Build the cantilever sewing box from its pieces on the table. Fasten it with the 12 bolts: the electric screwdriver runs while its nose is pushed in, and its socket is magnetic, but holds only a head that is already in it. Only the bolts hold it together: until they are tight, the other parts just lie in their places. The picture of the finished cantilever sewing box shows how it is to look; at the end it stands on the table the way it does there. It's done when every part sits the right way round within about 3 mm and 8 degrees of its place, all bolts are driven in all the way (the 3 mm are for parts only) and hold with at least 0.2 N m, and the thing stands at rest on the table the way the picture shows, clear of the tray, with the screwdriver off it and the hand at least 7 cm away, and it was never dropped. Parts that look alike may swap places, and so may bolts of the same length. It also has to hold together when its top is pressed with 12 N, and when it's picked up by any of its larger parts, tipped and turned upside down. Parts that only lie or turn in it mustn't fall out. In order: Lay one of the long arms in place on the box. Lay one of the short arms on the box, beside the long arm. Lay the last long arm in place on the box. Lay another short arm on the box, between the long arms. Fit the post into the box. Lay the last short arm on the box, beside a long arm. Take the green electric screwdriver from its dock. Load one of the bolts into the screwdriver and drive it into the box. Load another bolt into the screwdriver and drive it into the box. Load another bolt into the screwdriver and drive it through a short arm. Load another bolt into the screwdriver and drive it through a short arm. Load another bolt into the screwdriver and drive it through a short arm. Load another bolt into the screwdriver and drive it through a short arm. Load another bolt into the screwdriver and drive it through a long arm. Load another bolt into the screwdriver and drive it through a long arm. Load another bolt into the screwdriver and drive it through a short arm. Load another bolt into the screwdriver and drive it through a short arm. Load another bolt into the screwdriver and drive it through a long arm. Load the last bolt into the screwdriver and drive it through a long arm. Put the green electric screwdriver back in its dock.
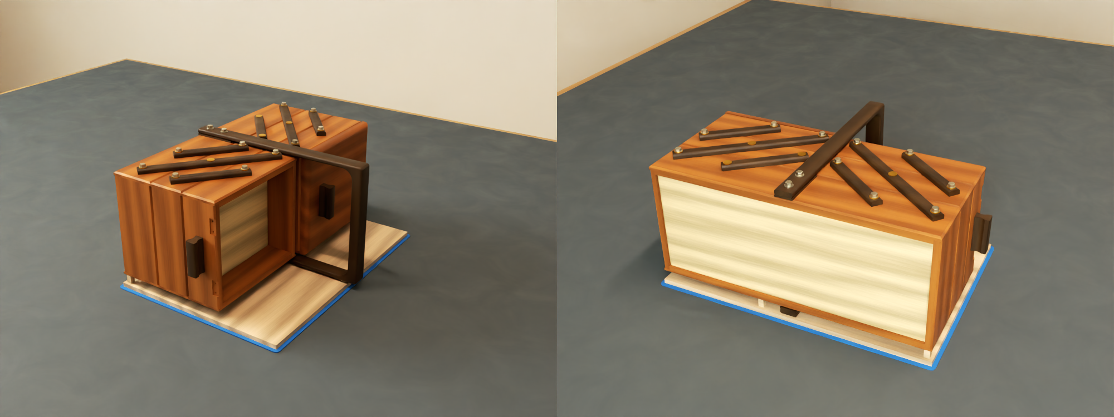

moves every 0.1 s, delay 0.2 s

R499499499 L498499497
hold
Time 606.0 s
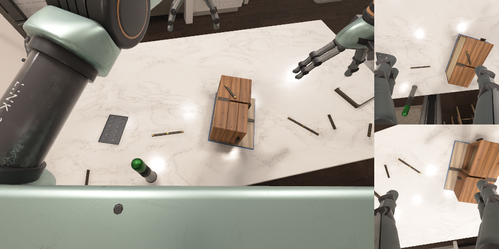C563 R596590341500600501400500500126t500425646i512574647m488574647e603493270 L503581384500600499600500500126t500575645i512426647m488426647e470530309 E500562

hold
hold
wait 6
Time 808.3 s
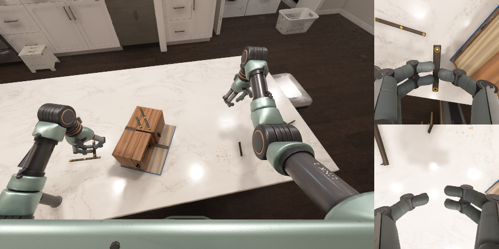C556 R551648380492600498412493452022t500480630i512519631m488519631e557600302 L399661328501600498593500536005t500511629i512489631m488489630e394618250 E500556

L521484541502499500500
L522481538503498499500
L525481536502497499500
L531485531501497500500
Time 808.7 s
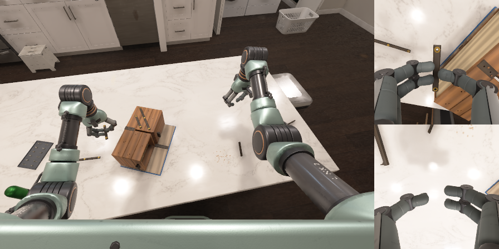C557 R551648380492600498412492452022t500480630i512519631m488519631e557600301 L407658349500600499592500540005t500511629i512489631m488489630e410620270 E500556

L538488528500497501500
L543491524499497502500
L544493521498498503500
L545495519498499504500
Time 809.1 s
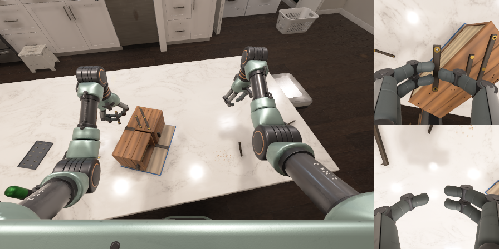C557 R551648380492600498412492452022t500480630i512519631m488519631e557600301 L421652364501600500590499544005t500511629i512489631m488489630e424615285 E500556

L544498516498500505500
L543501514498501506500
L537507510499501505500
L525516504500501504500
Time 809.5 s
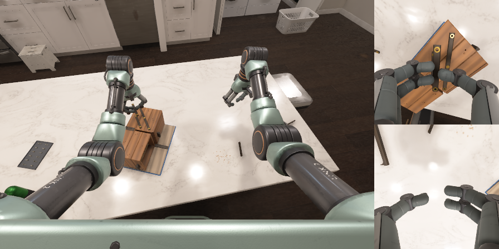C557 R551648380492600498412492452022t500480630i512519631m488519631e556600301 L439650373496600496589506545005t500511629i512489631m488489630e441608294 E500556

L513522500500501502500
L505521498
L501514498
hold
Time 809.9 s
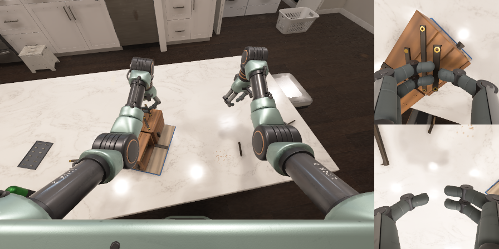C557 R551648380492600498412492452022t500480630i512519631m488519631e556600301 L451657376489599494589512543005t500511629i512489631m488489630e449604297 E500556

L500500498501500500500
L500499498
hold
hold
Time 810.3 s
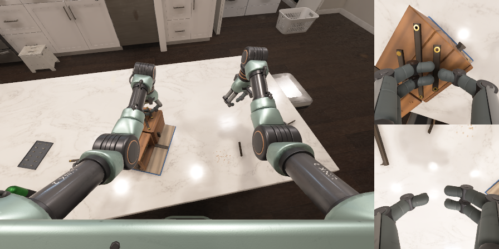C557 R551648380492600498412492452022t500480630i512519631m488519631e557600301 L451661376490599494589512543005t500511629i512489631m488489630e450605296 E500556

hold
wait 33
L500500499
L501502499
L501503499
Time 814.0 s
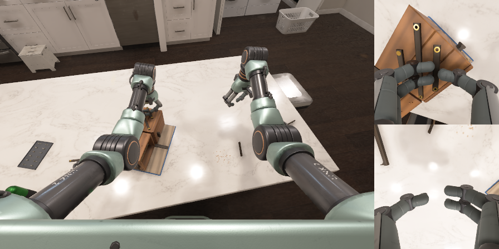C557 R551648380492600498412492452022t500480630i512519631m488519631e556600301 L451661376489599495589512543005t500511629i512489631m488489630e450605296 E500556

L500503499
L500503499
L500504498
L500503498
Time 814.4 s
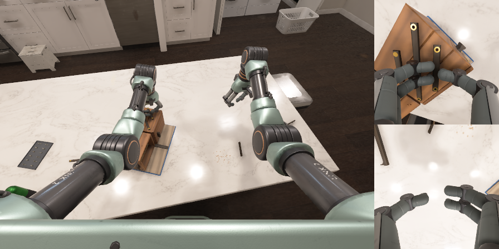C557 R551648380492600498412492452022t500480630i512519631m488519631e556600301 L452663376489599495589512543005t500511629i512489631m488489630e450605296 E500556

L499502498
L499501498
L499502498
hold
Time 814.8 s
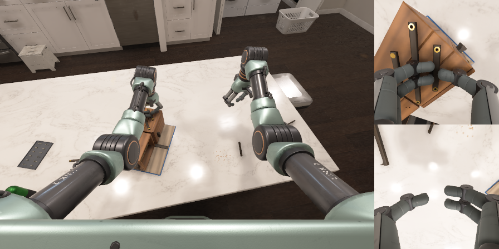C557 R551648380492600498412492452022t500480630i512519631m488519631e556600301 L451664376489599495589512543005t500511629i512489631m488489630e450605296 E500556

L500501499m500504498
L500502499
L499499499
Lm500504498
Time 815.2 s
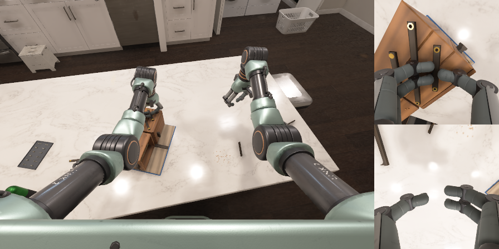C557 R551648380492600498412492452022t500480630i512519631m488519631e556600301 L451665376489599495589512543005t500510628i512488631m488489630e450605296 E500556

L500499499
Li500500501
hold
hold
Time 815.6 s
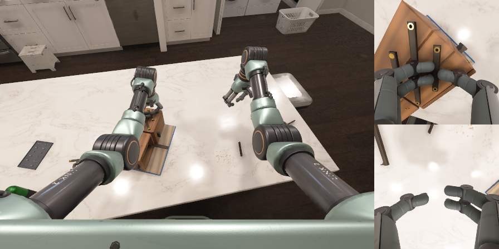C557 R551648380492600498412492452022t500480630i512519631m488519631e556600301 L451665376489599495589512543005t500510629i512489631m488489630e450605296 E500556

hold
Li500501500
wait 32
Lt500498499m500502499
Lt500499500i500501500m500501500
Lt500501500i500499500m500499500
Lt500503500i500497500m500497500
Lt500504500i500496500m500496500
Lt500504500m500497500
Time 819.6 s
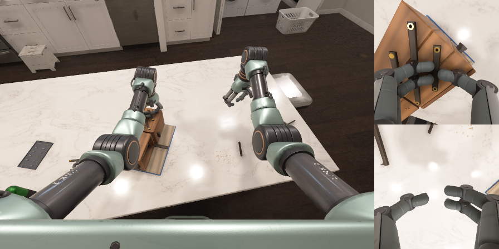C557 R551648380492600498412492452022t500480630i512519631m488519631e556600301 L452665376489599495589512543006t500511629i512488631m488488630e450605296 E500556

hold
Lt500502500
hold
hold
hold
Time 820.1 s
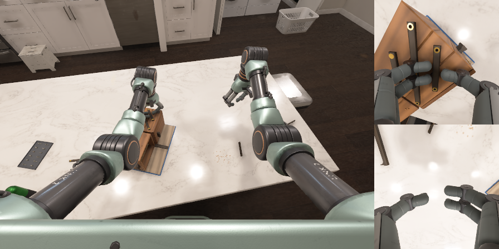C557 R551648380492600498412492452022t500480630i512519631m488519631e556600301 L452665376489599495589512543014t500515629i512484631m488485630e450605296 E500556

Lt500500501
hold
hold
hold
Lt500501500
hold
hold
Lt500501501
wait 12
Lt500501501
hold
Lt500502501i500499499m500499500
L499499498
L499498498t500503501
L499497498i500499500m500499500
L499495498t500503501i500498500m500498500
L500491498t500501500
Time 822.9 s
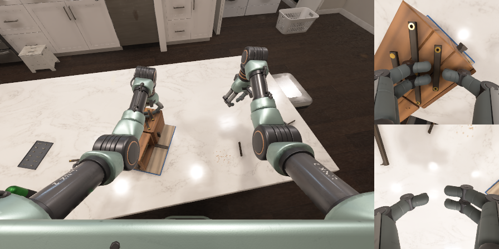C557 R551648380492600498412492452022t500480630i512519631m488519631e556600301 L451664376490599495589512543017t500518630i512484630m488484630e450605296 E500556

L500488498t500501499i500498500m500498500
L500486498
L499484498t500501500i500499500m500498500
L500484499
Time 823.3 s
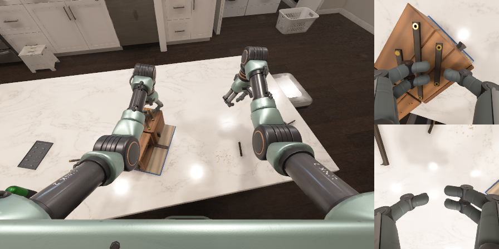C557 R551648380492600498412492452022t500480630i512519631m488519631e556600301 L451661375489599495589512543020t500519629i512482631m488482630e450605296 E500556

L500485499
L500489499
L500493500
hold
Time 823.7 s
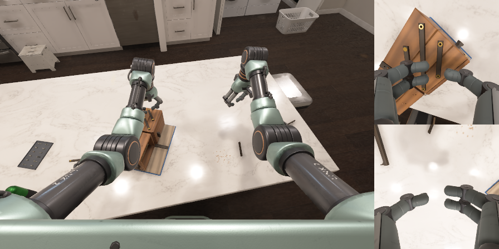C557 R551648380492600498412492452022t500480630i512519631m488519631e556600301 L451655375489599495589512543022t500520630i512481631m488481631e450605296 E500556

hold
L499499498
hold
hold
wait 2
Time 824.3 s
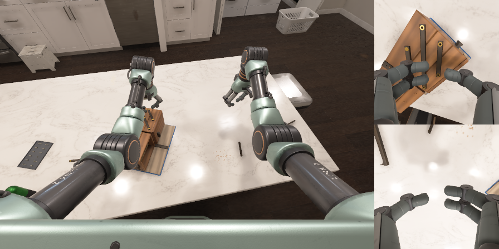C557 R551648380492600498412492452022t500480630i512519631m488519631e556600301 L451654375489599495589512543022t500520630i512481631m488481631e450605296 E500556

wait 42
L497498497500501499500
L490496494501505497500
L479494490502510495500
L468493487503516493500
L459494484502521491500
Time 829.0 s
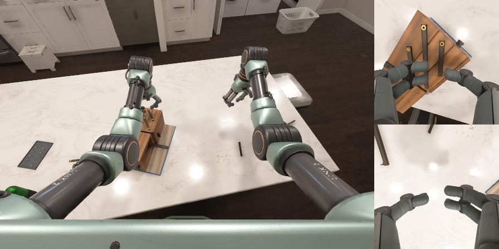C557 R551648380492600498412492452022t500480630i512519631m488519631e556600301 L449653374491600496591510540022t500520630i512481631m488481631e449606295 E500556

L454497482501524490500
L453500482501525491500
L454504482501525491500
L455506481501524492500
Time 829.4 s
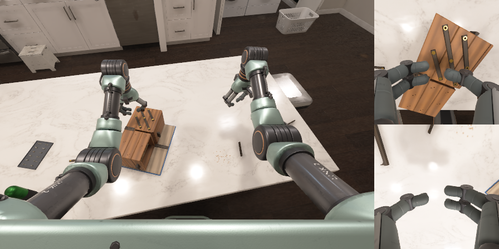C557 R551648380492600498412492452022t500480630i512519631m488519631e556600301 L434651368503600500599497512022t500520630i512481631m488481631e434613289 E500556

L457506478502522495500
L460507475502520497500
L461512471503519499500
L464515469503520502500
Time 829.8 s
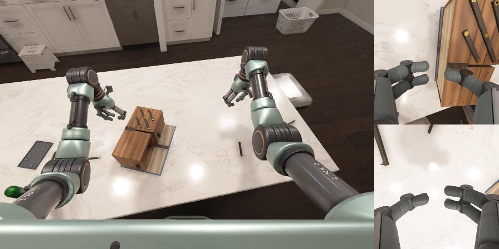C557 R551648380492600498412492452022t500480630i512519631m488519631e557600301 L416654360513599499596487477022t500520630i512481631m488481631e414615281 E500556

L467516469503523504500
L469516472503525504500
L470518475503526504500
L472518478502527504500
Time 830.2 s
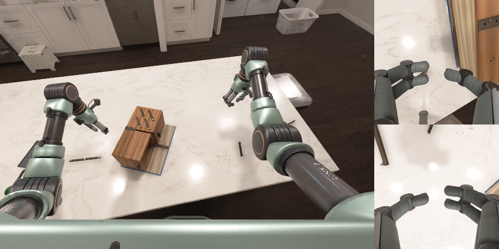C557 R551648380492600498412492452022t500480630i512519631m488519631e557600302 L401660347511599499584490447022t500520630i512481631m488481631e400616268 E500556

L474519480502527504500
L474520482502526504500
L474522484501526503500
L475523487501524503500
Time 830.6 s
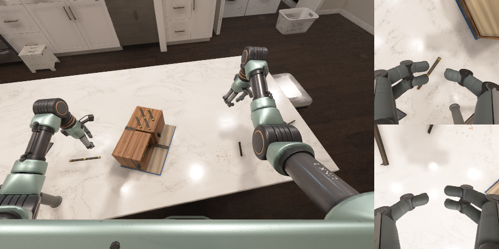C557 R551648380492600498412492452022t500480630i512519631m488519631e557600302 L388668337505600500558497418022t500520630i512481631m488481631e391614257 E500556

L478526488501521503500
L482528490501518503500
L489528493500511502500
L495526495500506501500
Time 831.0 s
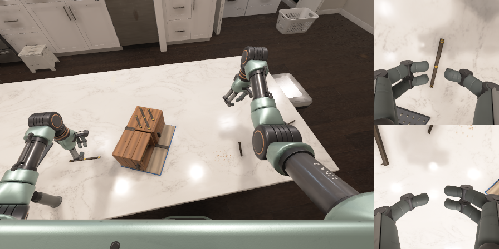C557 R551648380492600498412492452022t500480630i512519631m488519631e557600302 L377679330501600500525500403022t500520630i512481631m488481631e388613252 E500556

L499520497
L500513498
L501505499
hold
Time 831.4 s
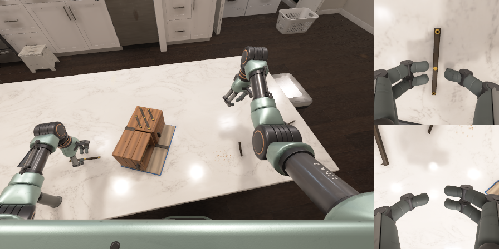C557 R551648380492600498412492452022t500480630i512519631m488519631e557600302 L373691328500600500514500401022t500520630i512481631m488481631e391615253 E500556

hold
hold
L500499499
hold
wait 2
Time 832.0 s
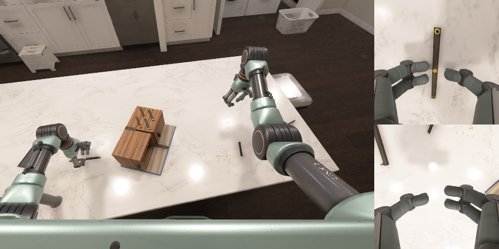C557 R551648380492600498412492452022t500480630i512519631m488519631e557600302 L373693328499600500514501401022t500520630i512481631m488481631e392616253 E500556

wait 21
Lt500498500i500502500m500502500
L501499500t500498499i500501499m500501499
L501500501t500495498i500503499m500503499
L501500501t500491495i500507497m500507497
L500500501t500486492i500511495m500511495
L500502500t500486492i500512494m500512494
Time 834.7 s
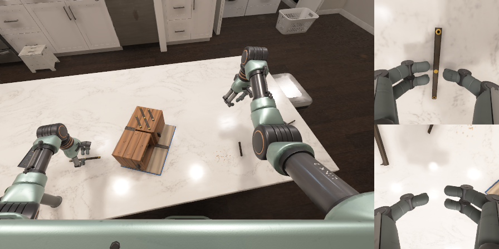C557 R551648380492600498412492452022t500480630i512519631m488519631e557600302 L373693329499600500514501401017t500517628i512483630m488483630e392616254 E500556

L500503499t500506505i500497503m500498503
L501503498
L501504499t500511507
L501504499
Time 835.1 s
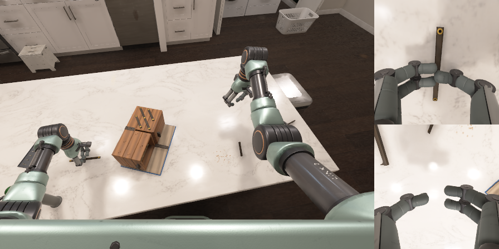C557 R551648380492600498412492452022t500480630i512519631m488519631e557600302 L373694329499600500514501401002t500509626i512490628m488490628e393616255 E500556

L501503499t500501500
L501503499m500499500
L501503499
L500502499
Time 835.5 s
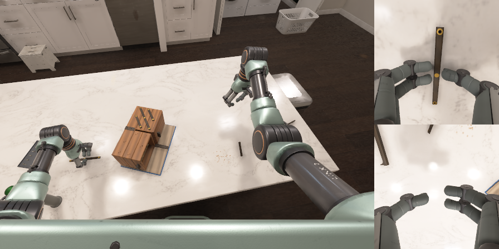C557 R551648380492600498412492452022t500480630i512519631m488519631e557600302 L373697329499600500514500401014t500516629i512485631m488486631e394617255 E500556

L500501499
L500501499
L500501499
L500501499
